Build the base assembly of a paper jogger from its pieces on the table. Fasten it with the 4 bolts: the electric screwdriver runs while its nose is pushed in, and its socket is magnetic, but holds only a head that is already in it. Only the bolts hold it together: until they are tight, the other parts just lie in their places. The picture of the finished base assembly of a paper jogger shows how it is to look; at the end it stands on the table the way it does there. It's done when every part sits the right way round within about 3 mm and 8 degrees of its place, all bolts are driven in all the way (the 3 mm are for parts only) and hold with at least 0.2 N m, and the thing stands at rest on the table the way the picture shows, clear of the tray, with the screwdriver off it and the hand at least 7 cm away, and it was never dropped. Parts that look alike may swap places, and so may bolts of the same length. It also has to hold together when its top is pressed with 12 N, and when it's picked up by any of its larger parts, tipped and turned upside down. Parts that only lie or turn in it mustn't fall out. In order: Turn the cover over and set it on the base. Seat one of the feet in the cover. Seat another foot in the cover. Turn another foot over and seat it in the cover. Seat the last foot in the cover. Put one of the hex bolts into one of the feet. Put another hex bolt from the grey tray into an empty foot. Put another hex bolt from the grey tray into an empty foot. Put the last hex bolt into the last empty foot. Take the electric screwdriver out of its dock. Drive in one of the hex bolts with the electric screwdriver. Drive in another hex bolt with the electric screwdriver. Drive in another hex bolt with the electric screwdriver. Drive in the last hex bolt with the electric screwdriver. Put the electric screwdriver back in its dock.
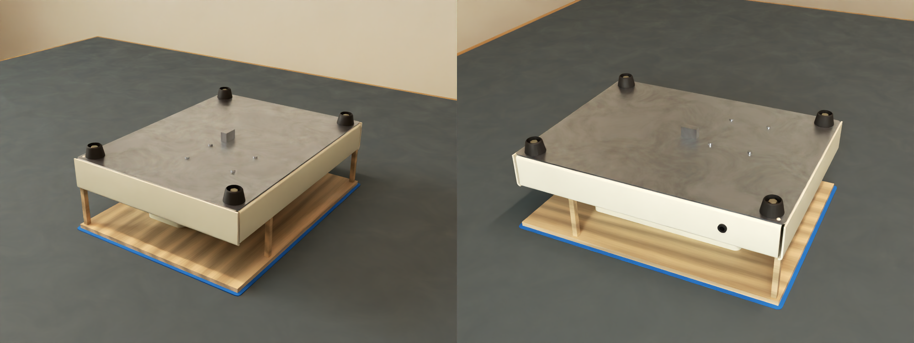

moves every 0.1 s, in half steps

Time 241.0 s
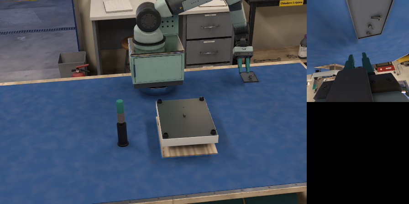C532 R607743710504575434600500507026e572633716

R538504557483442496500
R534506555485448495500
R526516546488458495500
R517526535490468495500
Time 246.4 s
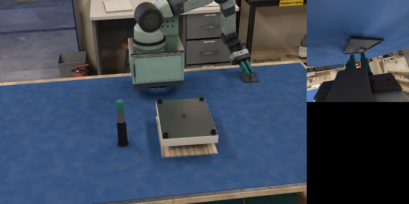C532 R617752723540565435585500553015e572642730

R506514492
R505516493500498500500
R503516497500498500500
R502512499
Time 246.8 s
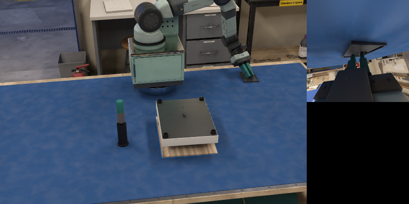C532 R618756722541565436584500554015e573644730

R500506500
R500504500500500500496
hold
hold
R497504500501500502506
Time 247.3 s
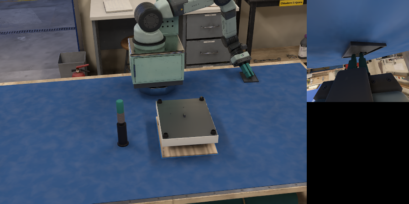C532 R619756722541565436584500554011e573644730

R497504500500500500506
R499504498500500500506
R500504500501500502506
hold
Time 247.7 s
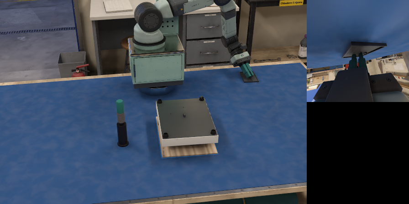C532 R618756722541565436584500554008e573644730

hold
hold
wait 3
Re491494529
hold
